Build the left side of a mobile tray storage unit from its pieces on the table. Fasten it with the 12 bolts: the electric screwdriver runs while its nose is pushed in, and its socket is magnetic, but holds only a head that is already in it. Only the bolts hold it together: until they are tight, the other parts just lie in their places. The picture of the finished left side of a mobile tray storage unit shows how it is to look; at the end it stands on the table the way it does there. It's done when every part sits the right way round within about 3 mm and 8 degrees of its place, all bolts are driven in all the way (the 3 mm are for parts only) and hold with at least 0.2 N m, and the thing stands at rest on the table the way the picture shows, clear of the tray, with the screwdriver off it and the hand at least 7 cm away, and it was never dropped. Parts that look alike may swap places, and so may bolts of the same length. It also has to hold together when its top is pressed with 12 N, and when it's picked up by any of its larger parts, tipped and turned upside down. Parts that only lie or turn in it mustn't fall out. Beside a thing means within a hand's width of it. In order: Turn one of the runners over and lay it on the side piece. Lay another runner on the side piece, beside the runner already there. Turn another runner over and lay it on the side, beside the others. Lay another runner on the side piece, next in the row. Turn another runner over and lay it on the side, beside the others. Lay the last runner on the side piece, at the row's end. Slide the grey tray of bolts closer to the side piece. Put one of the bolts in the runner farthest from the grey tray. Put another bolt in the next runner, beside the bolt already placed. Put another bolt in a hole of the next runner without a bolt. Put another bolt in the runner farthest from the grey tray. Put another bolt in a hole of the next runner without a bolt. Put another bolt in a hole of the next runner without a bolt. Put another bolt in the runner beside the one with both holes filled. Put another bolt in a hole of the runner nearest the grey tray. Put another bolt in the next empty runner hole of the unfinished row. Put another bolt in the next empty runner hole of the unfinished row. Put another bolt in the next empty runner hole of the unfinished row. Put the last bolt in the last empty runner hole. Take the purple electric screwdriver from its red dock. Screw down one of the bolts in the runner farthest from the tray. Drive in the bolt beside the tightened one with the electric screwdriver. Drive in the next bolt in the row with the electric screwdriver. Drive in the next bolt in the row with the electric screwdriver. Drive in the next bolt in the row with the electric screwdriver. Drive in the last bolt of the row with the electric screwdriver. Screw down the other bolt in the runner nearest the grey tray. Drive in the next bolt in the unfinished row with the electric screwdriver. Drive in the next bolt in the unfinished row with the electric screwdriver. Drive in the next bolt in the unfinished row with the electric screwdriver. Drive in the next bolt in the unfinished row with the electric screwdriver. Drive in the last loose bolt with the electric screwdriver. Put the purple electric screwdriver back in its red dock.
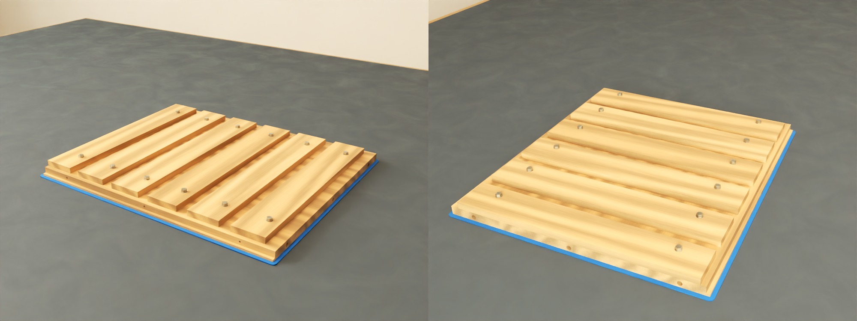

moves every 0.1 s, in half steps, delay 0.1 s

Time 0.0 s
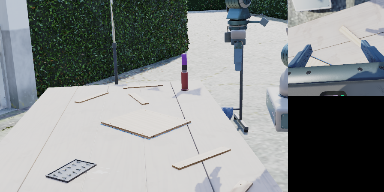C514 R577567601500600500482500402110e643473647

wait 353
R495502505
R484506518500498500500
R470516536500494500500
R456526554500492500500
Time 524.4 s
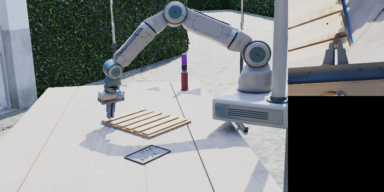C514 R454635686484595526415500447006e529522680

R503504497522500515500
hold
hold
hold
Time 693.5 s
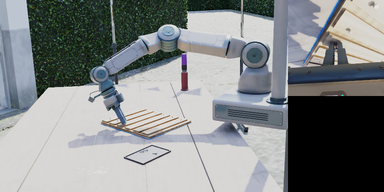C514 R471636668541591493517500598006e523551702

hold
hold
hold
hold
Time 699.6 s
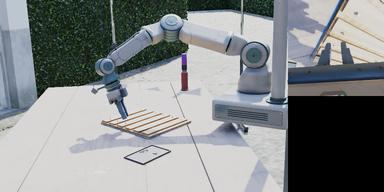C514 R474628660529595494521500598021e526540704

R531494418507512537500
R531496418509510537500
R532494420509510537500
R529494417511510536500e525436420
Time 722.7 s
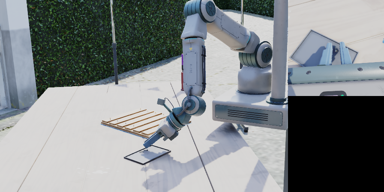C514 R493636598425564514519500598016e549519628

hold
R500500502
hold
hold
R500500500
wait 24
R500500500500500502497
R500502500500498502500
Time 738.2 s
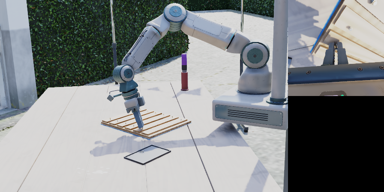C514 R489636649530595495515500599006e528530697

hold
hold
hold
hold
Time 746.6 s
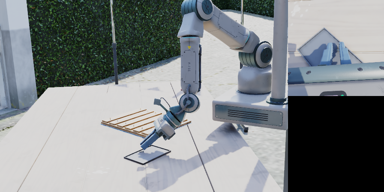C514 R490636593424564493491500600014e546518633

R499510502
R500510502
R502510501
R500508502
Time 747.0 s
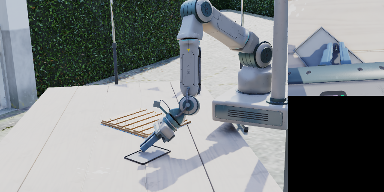C514 R490639594424564495494500600014e546520632

R500506502
R500506502
R500506500
R500500500
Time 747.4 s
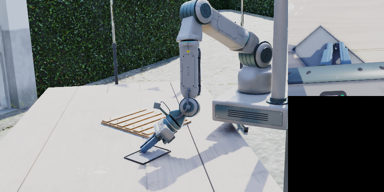C514 R490640594424564495493500600014e545521632

hold
hold
hold
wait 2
R500500500500500500486
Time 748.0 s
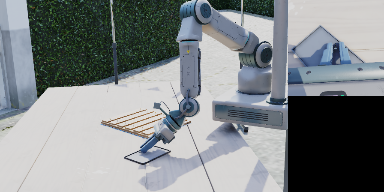C514 R490640594424564495493500600014e545521632

hold
hold
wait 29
R500496500
R500478500
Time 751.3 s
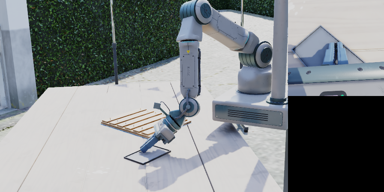C514 R490640594424564495493500600006e545521631

R500456502500500498500
R504436516500500492500
R508430531502502481500
R513444552503502470500
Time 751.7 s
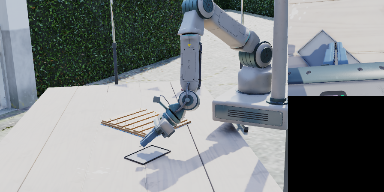C514 R490633595425566495493500600006e548514635

R514464565503500464500
R514486575503500460500
R516494574503500460500
R518498572503500460500
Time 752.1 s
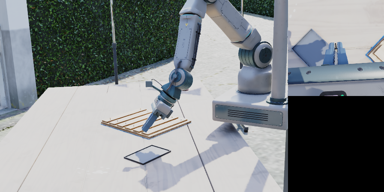C514 R493624607442581497494500600006e554501646

R516498572503500460500
R516500572503500460500
R516502572502500458500
R517502570502500458500
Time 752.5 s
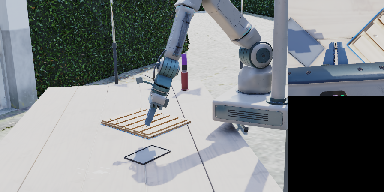C514 R496624622465594498494500600006e552497660

R517506568502500458500
R515514562501500463500
R513522552500500467500
R509530535501500479500
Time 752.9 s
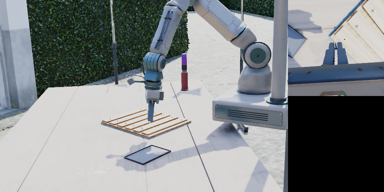C514 R499625635491600499494500600006e544503681

R504532517501500489500
R503522505501498496500
hold
R499500502500500500500
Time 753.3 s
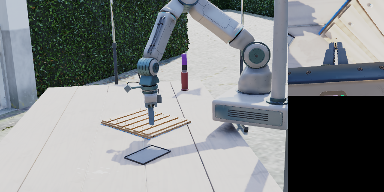C514 R500630640502600500494500600006e540508686

hold
hold
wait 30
R500504500
R499512502
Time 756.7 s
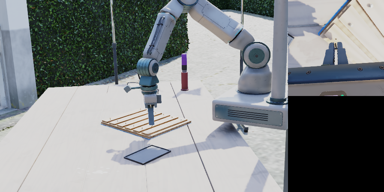C514 R500630640502600500494500600006e540509686

R495518503
R493520504
R495518503
R496514501
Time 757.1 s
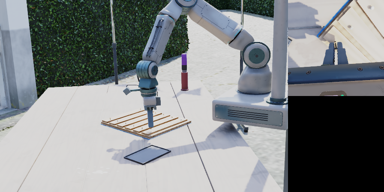C514 R499633640502600500494500600006e538511686

R498508500
R501504498
R505504497
R507504494
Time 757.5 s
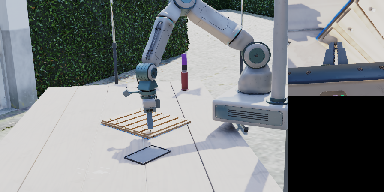C514 R499635640502600500494500600006e537512686

R507506496501500494500
R502504501502500481500
R499504504501500469500
R495504505501500461500
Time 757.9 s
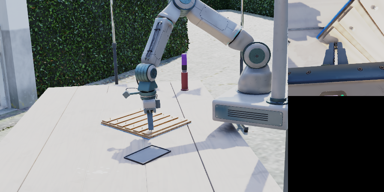C514 R499635640507600501494500600006e536514686

R493506504502500458500
R494506501504500458500
R496508501504500466500
R498506500
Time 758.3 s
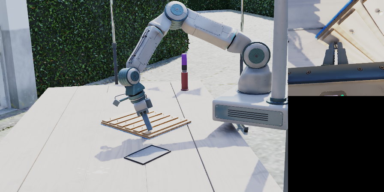C514 R498636640534594502494500600006e528528688

hold
R500498500500500500500
hold
hold
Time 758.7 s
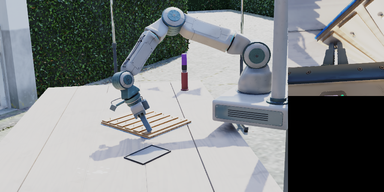C514 R498636640541591503494500600006e526532687

hold
hold
hold
hold
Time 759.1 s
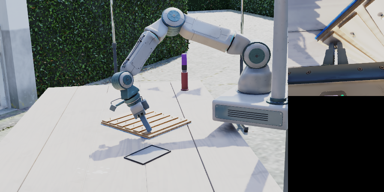C514 R498636640542591502494500600006e526532687

hold
hold
hold
hold
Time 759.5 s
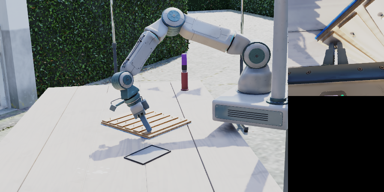C514 R498636640542591502494500600006e526532687

hold
hold
hold
hold
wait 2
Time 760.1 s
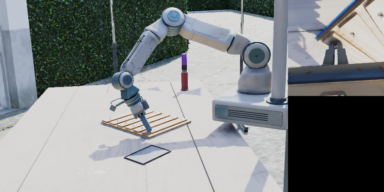C514 R498636640542591502494500600006e526532687

hold
hold
hold
hold
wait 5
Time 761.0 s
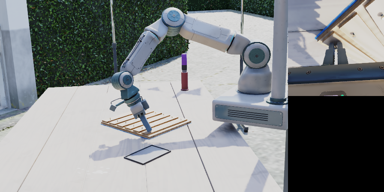C514 R498636640542591502494500600006e526532687

hold
hold
hold
hold
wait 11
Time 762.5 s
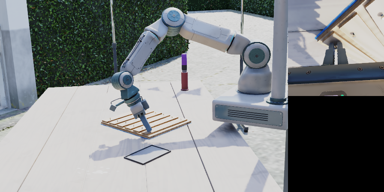C514 R498636640542591502494500600006e526532687

hold
hold
hold
hold
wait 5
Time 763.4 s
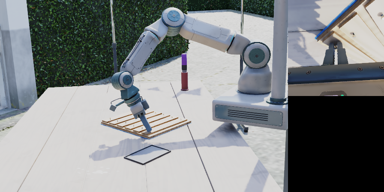C514 R498636640542591502494500600006e526532687

hold
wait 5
R500500502500500500515
R500500502500500500510
hold
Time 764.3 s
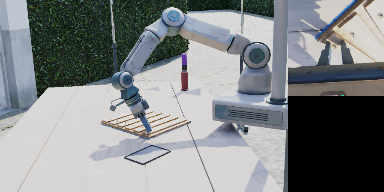C514 R498636640542591502494500600020e526532687

hold
R500492500
R503474503500502502500
R506456515500506502540
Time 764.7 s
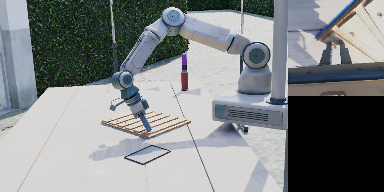C514 R498636640542591502494500600016e526532687

R511444536500514502500
R515444560499524504500
R520454582499532506500
R525464595499536506500
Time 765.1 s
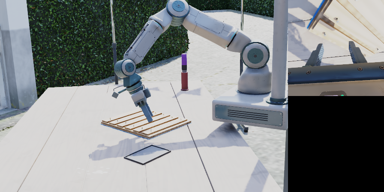C514 R500625649539592497506500600056e531522694

R529472600501538506500
R530474598501538506500
R530474596501538506500
R528474596503538505500
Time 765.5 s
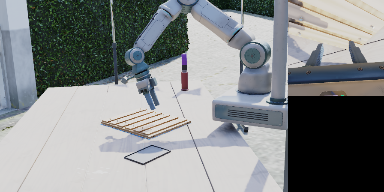C514 R506619668533594488532500595056e544510708

R526472599504538507500
R528472598504538507500
R531474600503538505500
R532478597505538505500
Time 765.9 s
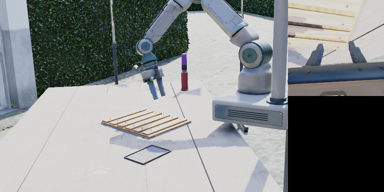C514 R511614688524595483556501583056e558501716

R528478598505538505500
R526474597505538505500
R525472601505538505500
R527472600507538502500
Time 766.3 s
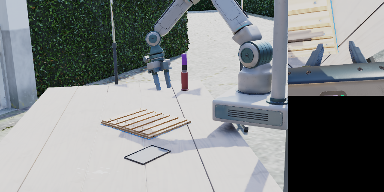C514 R517609707516597481576501565056e571494721

R529472602507538502500
R529472600507538502500
R529476600507540502500
R528476596507538502500
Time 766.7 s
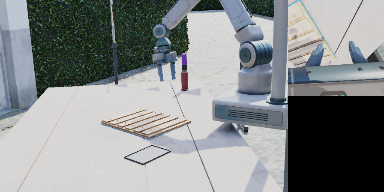C514 R522603728509598482591500542056e582490722

R525478595507538502500
R524476595509538502500
R525474595509538502500
R526472597508538500500
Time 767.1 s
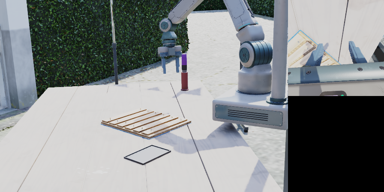C514 R527599747502599485599500516056e588489724

R528472598506538501500
R528474598506538501500
R530478598508540500500
R530478596508540498500
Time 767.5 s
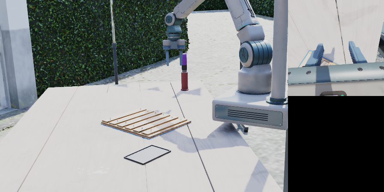C514 R533593767498599489599501490056e592489726

R528478598508538498500
R526476599508538498500
R528476596507538496500
R527474594507538496500
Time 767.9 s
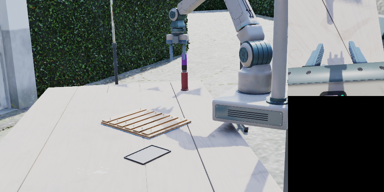C514 R538589787498600495593501463056e593491730

R528476598507536496500
R531482601507532496500
R534492603503522497500
R531498600502514500500
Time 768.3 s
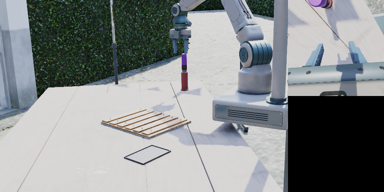C514 R544584807500600500582500442056e592497737

R525502595502506500500
R518502580
R513502561
R510500541
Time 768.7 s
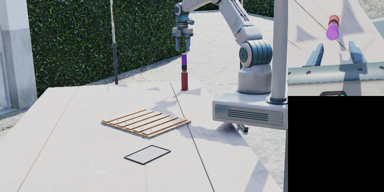C514 R549585825500600500579500439056e590508748

R507500519
R501500506
hold
hold
hold
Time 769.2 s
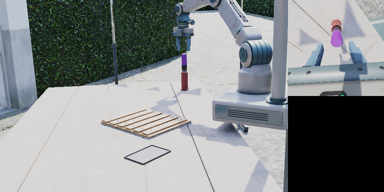C514 R550585828500600500579500439056e590512751

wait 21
R501512498
R501532496
R501556498
R502572500
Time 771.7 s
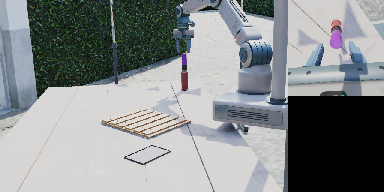C514 R550589828500600500579500439056e590512751

R502576501
R502570500
R500556500
R500540500
